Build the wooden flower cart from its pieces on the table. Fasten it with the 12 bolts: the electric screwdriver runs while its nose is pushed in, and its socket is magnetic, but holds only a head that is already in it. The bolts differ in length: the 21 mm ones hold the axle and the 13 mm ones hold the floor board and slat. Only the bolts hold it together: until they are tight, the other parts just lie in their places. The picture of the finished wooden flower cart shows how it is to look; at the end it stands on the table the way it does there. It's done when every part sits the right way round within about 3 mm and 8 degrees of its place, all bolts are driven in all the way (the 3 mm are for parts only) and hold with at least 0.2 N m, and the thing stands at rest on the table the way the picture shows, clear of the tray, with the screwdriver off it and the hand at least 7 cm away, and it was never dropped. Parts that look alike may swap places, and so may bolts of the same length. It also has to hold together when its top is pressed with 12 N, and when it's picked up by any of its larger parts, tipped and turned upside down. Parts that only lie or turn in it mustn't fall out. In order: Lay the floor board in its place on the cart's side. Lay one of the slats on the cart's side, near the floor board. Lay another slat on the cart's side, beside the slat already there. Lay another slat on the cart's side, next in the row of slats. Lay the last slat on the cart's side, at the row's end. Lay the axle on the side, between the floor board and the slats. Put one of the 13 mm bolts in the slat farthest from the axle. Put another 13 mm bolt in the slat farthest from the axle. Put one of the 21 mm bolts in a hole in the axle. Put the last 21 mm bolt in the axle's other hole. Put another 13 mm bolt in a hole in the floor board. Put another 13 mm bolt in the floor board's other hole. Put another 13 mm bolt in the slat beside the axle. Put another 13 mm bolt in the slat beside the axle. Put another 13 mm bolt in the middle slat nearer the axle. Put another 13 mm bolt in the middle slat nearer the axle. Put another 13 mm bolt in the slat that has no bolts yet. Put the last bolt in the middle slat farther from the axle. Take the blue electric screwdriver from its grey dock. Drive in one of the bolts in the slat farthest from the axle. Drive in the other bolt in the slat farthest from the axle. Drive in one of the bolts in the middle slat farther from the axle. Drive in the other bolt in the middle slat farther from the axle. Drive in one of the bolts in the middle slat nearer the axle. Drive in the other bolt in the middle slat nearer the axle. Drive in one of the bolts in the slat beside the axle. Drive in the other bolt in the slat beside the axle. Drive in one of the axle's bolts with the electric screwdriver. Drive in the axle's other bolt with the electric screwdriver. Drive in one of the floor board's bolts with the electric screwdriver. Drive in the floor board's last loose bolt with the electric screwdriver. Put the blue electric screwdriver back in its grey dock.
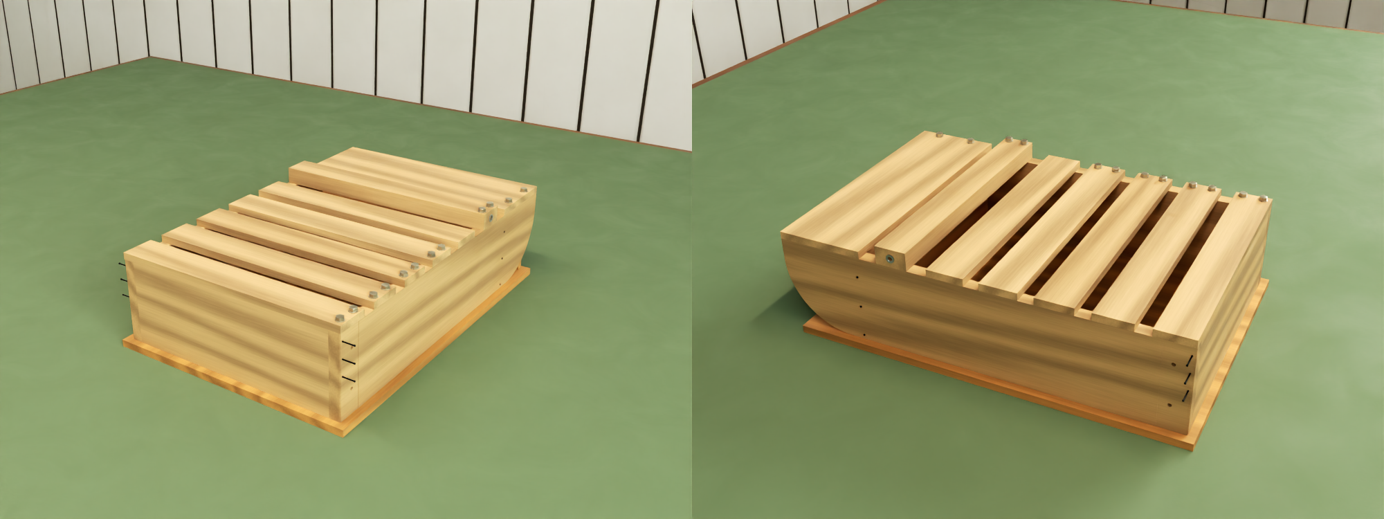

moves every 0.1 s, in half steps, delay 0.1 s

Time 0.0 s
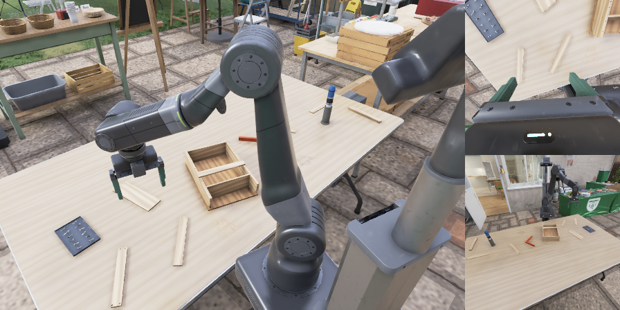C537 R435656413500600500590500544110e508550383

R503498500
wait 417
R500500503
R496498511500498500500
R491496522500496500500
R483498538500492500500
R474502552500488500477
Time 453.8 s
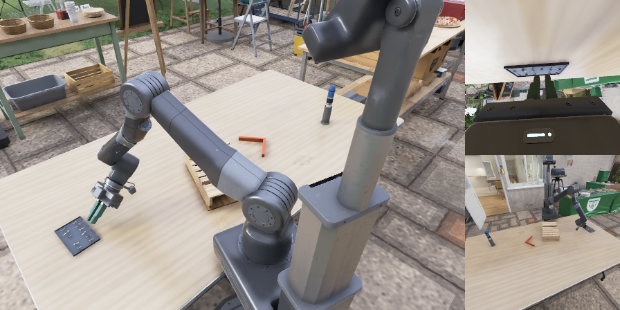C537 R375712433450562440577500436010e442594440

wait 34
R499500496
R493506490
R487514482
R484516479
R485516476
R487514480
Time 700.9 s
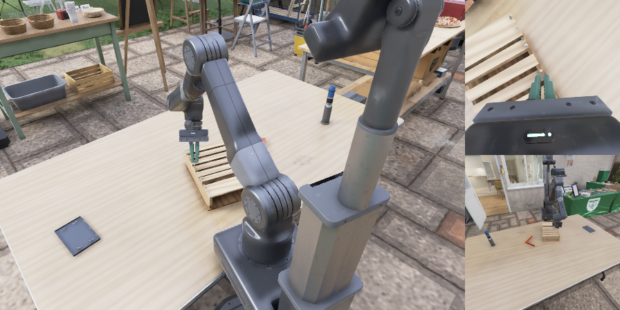C537 R462696494501588452400502501006e481575462

hold
R499500498
hold
hold
R502498499
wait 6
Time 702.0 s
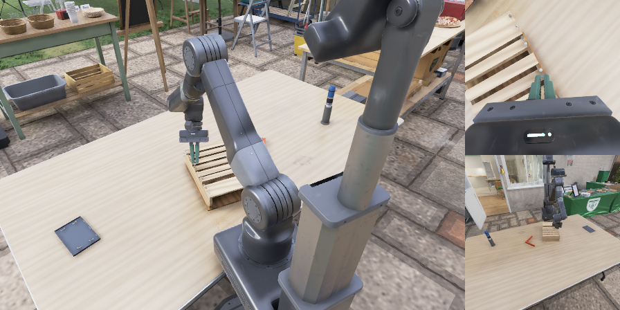C537 R462696495501588452400502501006e481576463

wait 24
R500502497
R499506496
R499508496
R500508497
R502506499
R502504499
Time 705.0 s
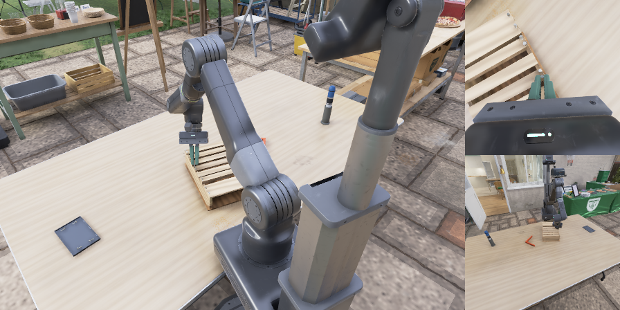C537 R462698494501588452400502501006e480577463

hold
R500500497
hold
R502500499
hold
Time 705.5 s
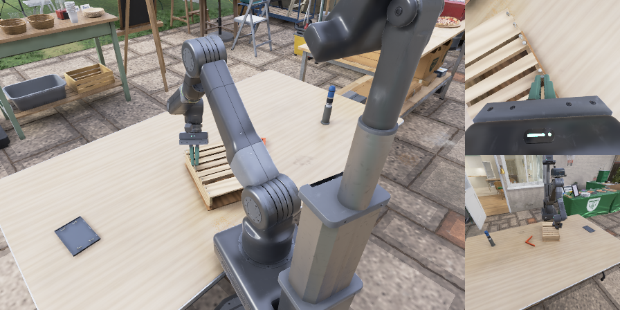C537 R462699494501588452400502501006e480577464

R503502500
R501502502
R501500502
R500500500
R499498498
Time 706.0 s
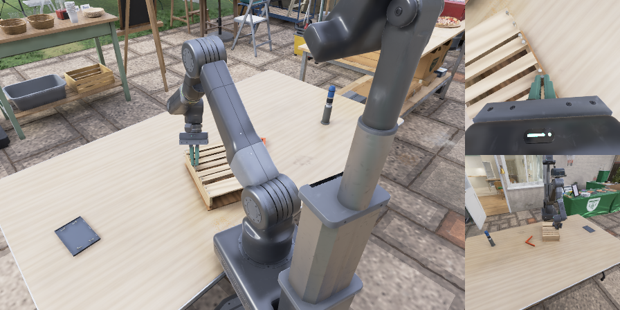C537 R461699494501588452400502501006e480578464

R498498497
hold
R502502499
R502504499
hold
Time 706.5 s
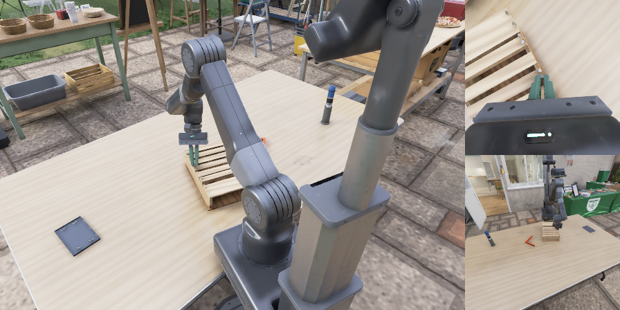C537 R461699494502588452400502501006e479578464

R502500499
hold
hold
hold
hold
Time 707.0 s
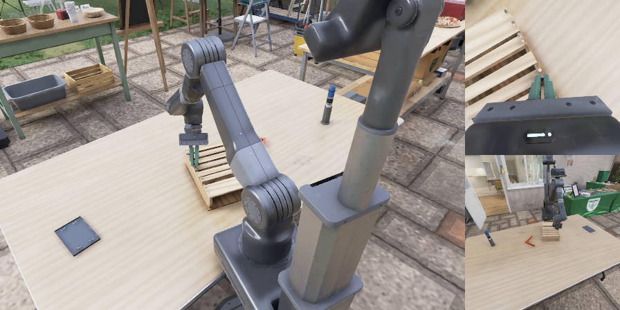C537 R461700494501588452400502501006e479578464

hold
hold
hold
hold
hold
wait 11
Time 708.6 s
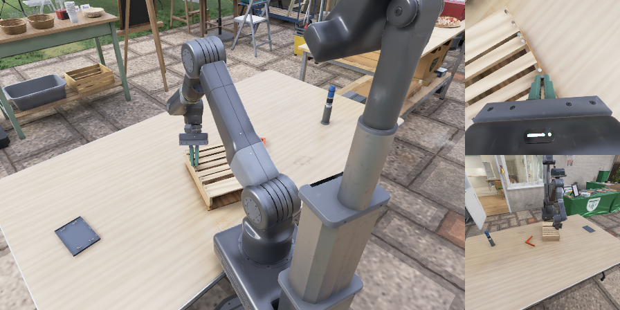C537 R461700494501588452400502501006e479578464

hold
hold
hold
hold
hold
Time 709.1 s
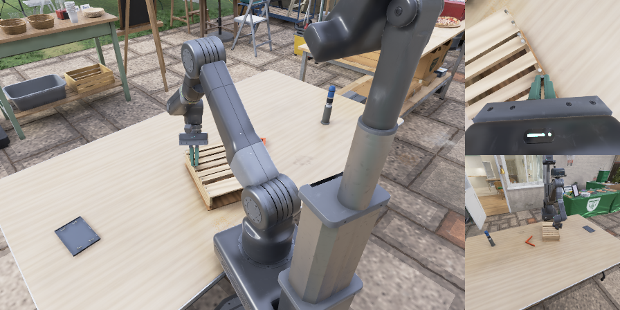C537 R461700494501588452400502501006e479578464

hold
hold
hold
hold
hold
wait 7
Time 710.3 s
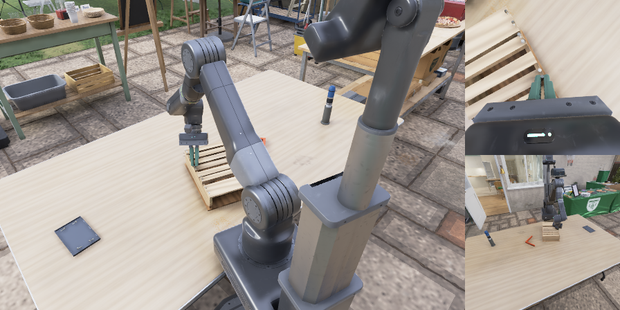C537 R461700494501588452400502501006e479578464

hold
hold
hold
hold
hold
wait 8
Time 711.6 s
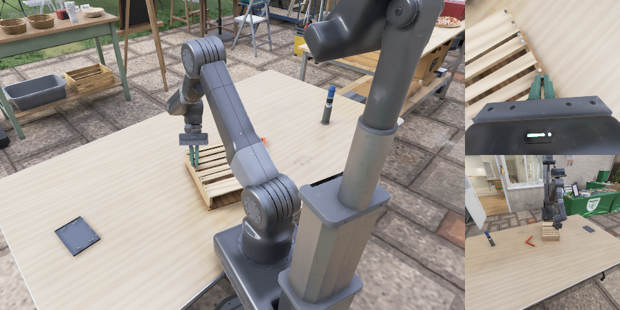C537 R461700494501588452400502501006e479578464

hold
hold
hold
hold
hold
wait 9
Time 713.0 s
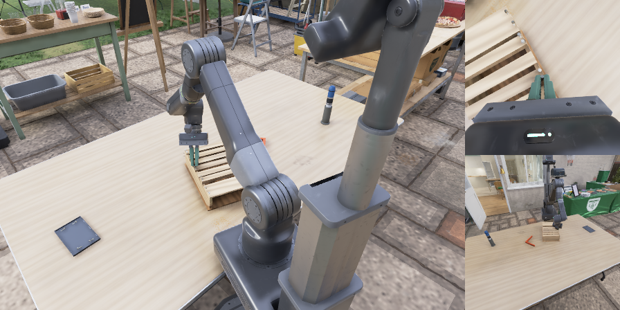C537 R461700494501588452400502501006e479578464

hold
hold
hold
hold
hold
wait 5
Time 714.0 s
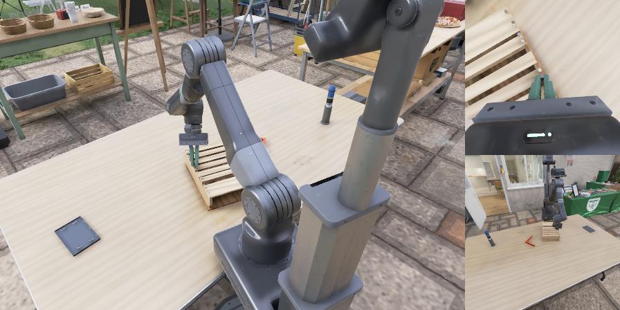C537 R461700494501588452400502501006e479578464

hold
hold
hold
hold
hold
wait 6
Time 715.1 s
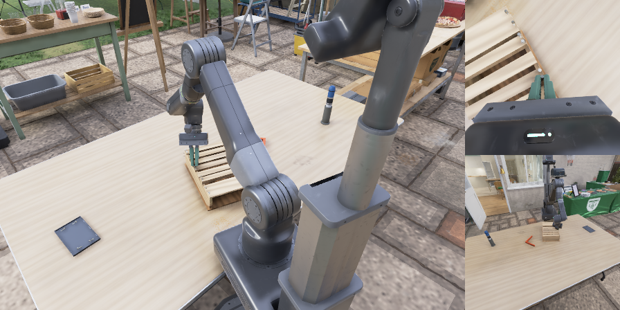C537 R461700494501588452400502501006e479578464

hold
hold
hold
hold
hold
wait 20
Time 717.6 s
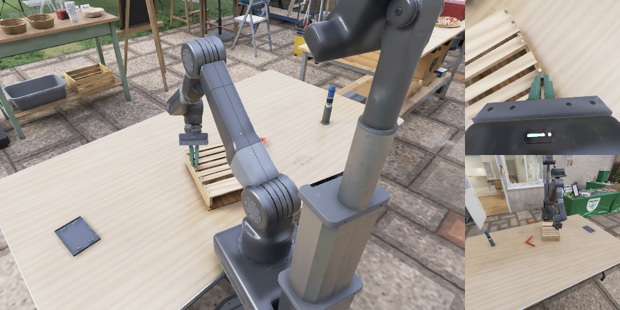C537 R461700494501588452400502501006e479578464

hold
hold
hold
hold
hold
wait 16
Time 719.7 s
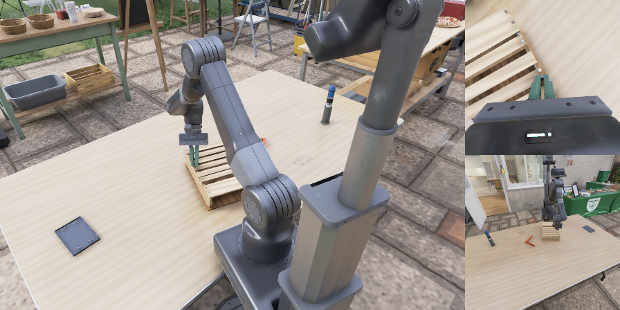C537 R461700494501588452400502501006e479578464

hold
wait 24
R502498496
hold
hold
hold
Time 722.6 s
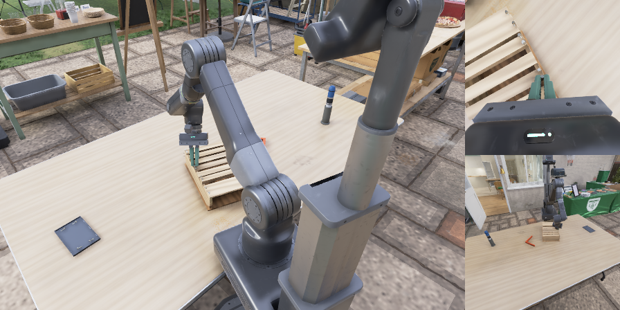C537 R461700494501588452400502501006e479578464

hold
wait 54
R502498499500500500514
R502498499500500500504
R501498502
R500494500
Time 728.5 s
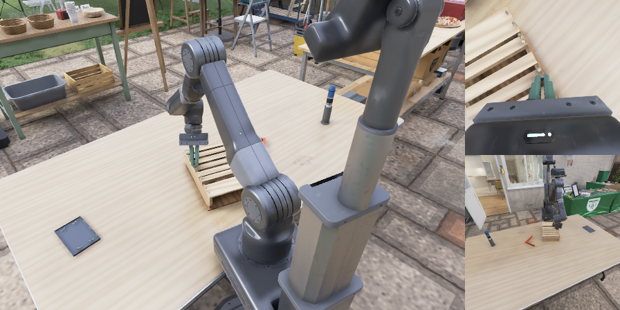C537 R461700494501588452400502501006e479578464

R499490498503500500500
R493480490504502499500
R485474484507504500500
R474470472513508500500
R461470462520510500500
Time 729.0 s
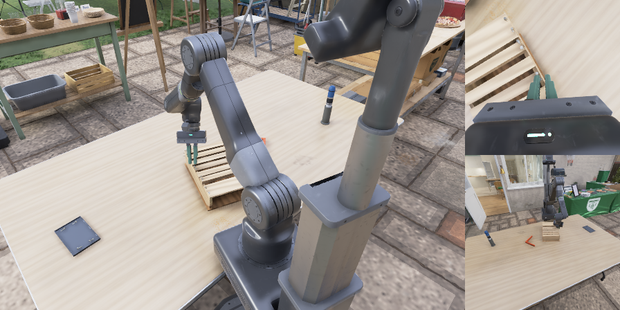C537 R458695491500590457400502504010e480572458

R445474451524514499500
R431480445528516497500
R424484440529516495500
R425486437531518494500
R426490438531518494500
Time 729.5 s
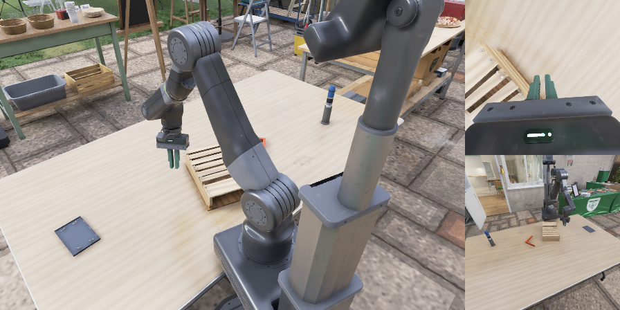C537 R442690478499598479402502517010e476563441

R428494441531518494500
R430500440530518493500
R429502436530518493500
R429506436530518490500
R429508439530518490500
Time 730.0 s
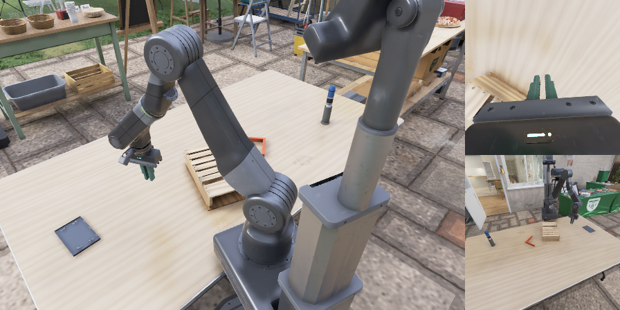C537 R423689461504600507406502534010e467560422

R429510439529518488500
R429508436527518489500
R432510436528518487500
R436512438528518487500
R437518437526518485500
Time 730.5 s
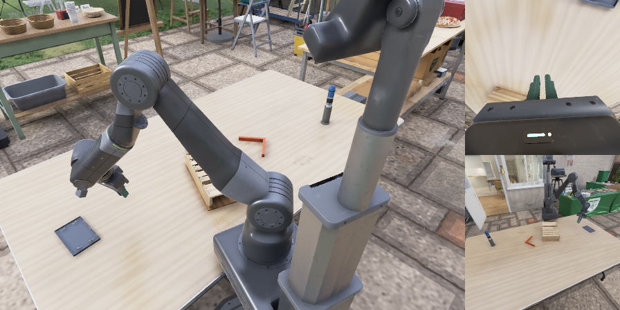C537 R403692444519593531413502549010e452568406

R437522437526518485500
R436528435525518483500
R435530437524518482500
R435532441524518482500
R439534446524518482500
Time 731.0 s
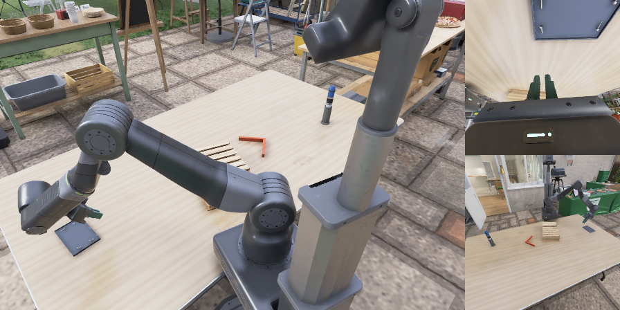C537 R386699427539579547423501564010e433589391

R448538451521516482500
R456540455517514482500
R467536467513512488500
R479530478510508490500
R489522488
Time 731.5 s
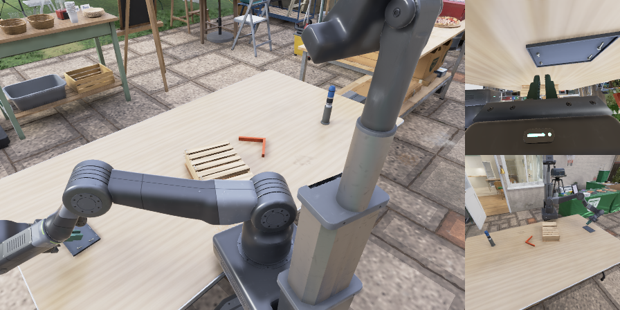C537 R373709415556564553432500573010e420622381

R495514494
R499504498500500500500
R503502500
R503500500
hold
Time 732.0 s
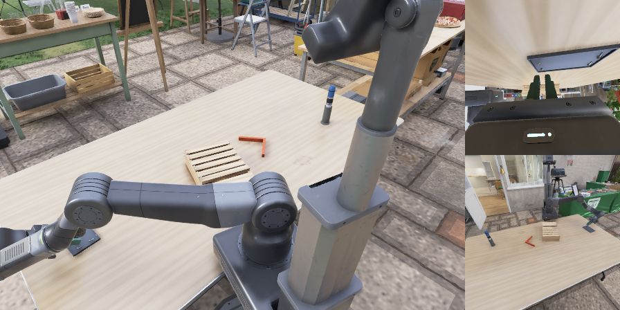C537 R372712414558562553433500574010e418631380

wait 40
R512504506500504500500
R524512515502508499500
R526516518
R523516518
R521514514
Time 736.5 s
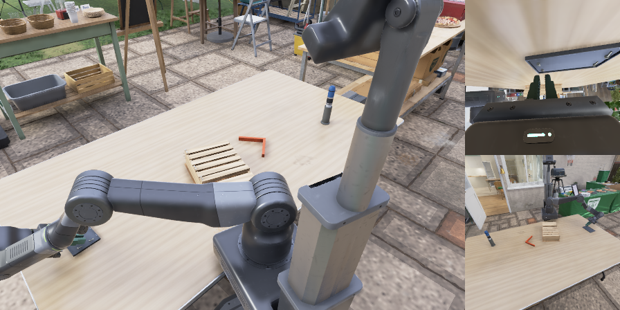C537 R376715417560561551435500576010e418630382

R518512514
R512508509
R506504505
R502502503
R498500504
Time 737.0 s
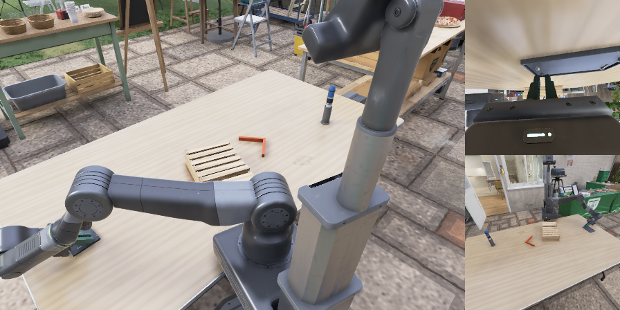C537 R379718419560561551435500576010e418629383

R495500504
hold
R500502500
R502502499
R503502498
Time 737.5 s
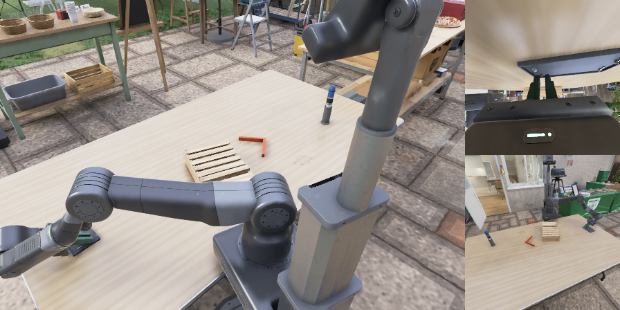C537 R378718420560561551435500576010e418630384

hold
hold
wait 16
R500498500500500500490
hold
R503498500
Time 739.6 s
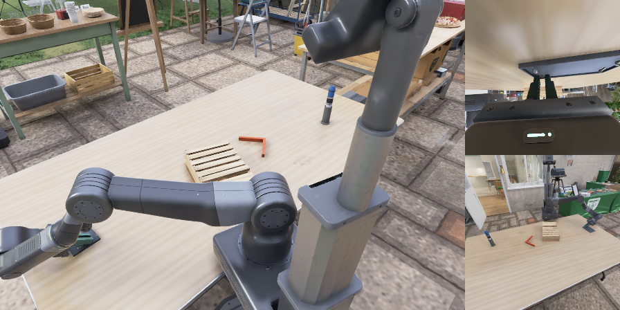C537 R378719420560561551435500576010e418631383

hold
hold
hold
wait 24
R503494500
R503486500498500501500
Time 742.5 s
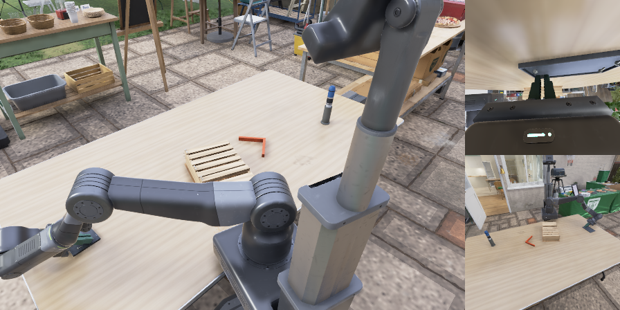C537 R378719420560561551435500576006e418630383

R505476504498498504500
R512464509495496506500
R523454520492492509500
R534446532488490514500
R544446545483486518500
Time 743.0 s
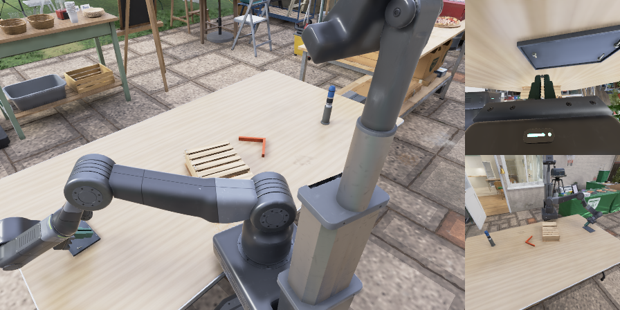C537 R380712422556565551433500574006e421618385

R549450555478482521500
R556454561476480521500
R563458563474480522500
R567462565473480521500
R568466567473480518500
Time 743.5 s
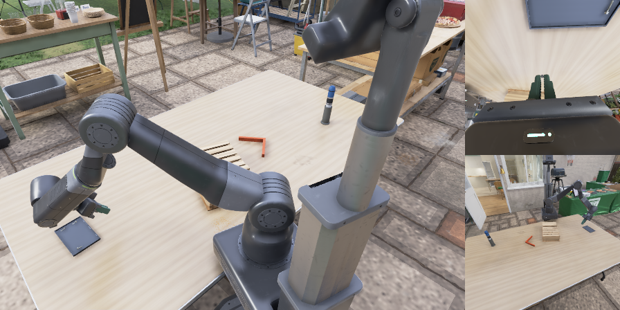C537 R393699437535583543422500562006e436585396

R565470563473480518500
R562472559473480518500
R565472559472482516500
R570474560471482515500
R574478564470480513500
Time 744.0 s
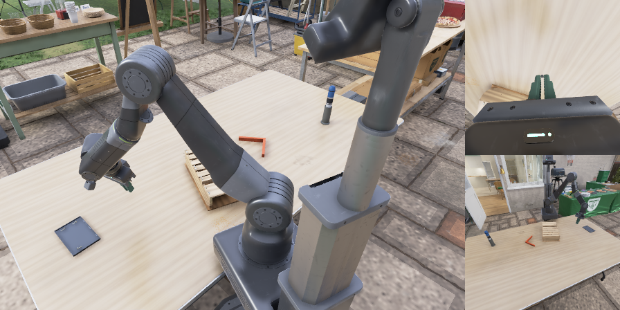C537 R412691456512597522411501545006e459563414

R575484569470480513500
R573486570468480511500
R573486570470480510500
R575492566469480509500
R575496563468480507500
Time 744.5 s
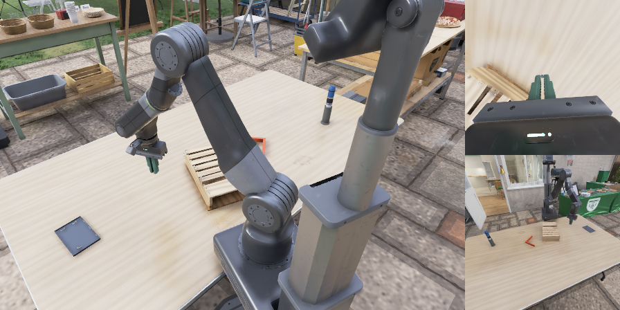C537 R429687473500600497404501530006e471560428

R574500564468480507500
R575504566469480506500
R573510563470480503500
R567514559470480503500
R556520548474484502500
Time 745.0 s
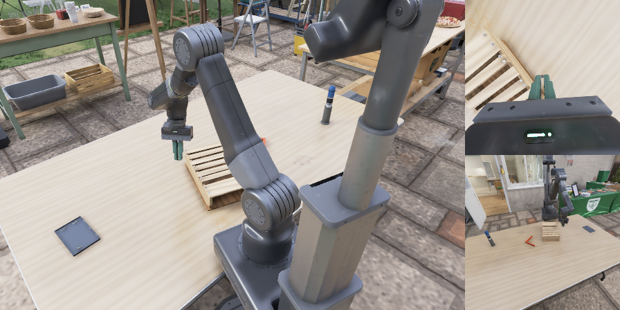C537 R449688491498595468401502511006e478567450

R545526536478488501500
R530528523487492500500
R517526512494496499500
R508518504
R504512499
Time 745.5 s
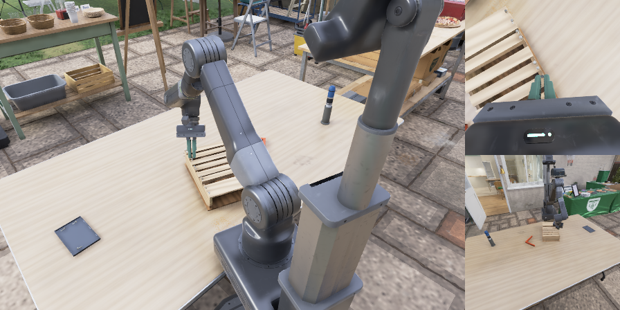C537 R459695500501588452400502501006e480579465

R503506498
hold
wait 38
R500500497
R499504498
R498508497
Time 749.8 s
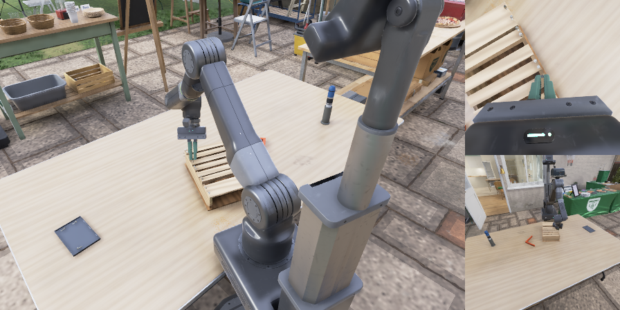C537 R459697500502588453400502501006e479579465

R499508498
R499506498
R500504500
R500502497
hold
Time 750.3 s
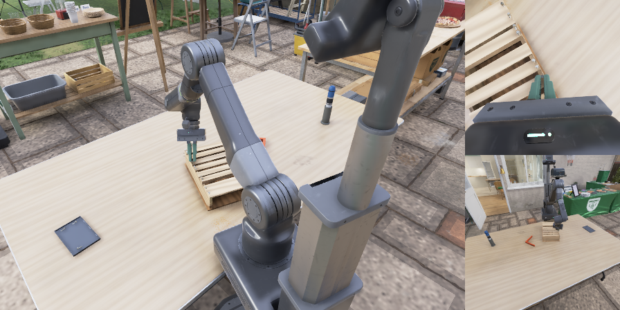C537 R459699500502588453400502501006e479580466

hold
hold
hold
hold
R502500499
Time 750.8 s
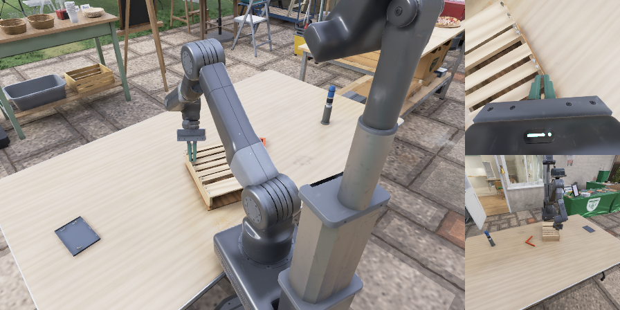C537 R459699500502588453400502501006e479580466

hold
R500502500
hold
R499502498
hold
